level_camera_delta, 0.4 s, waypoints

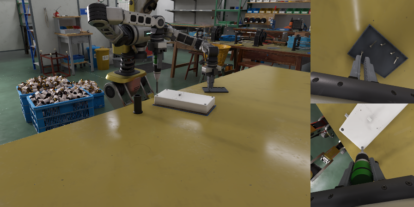R 10 276 1258, 1 100 0, 46 0 -89, 36. L 339 451 1477, 1 100 1, 91 -1 42, 10. Base. Camera 490, 0 36 93, 100 0 0

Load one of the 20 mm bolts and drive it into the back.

R500507500500500500490 L500500500500500500501 B500500500
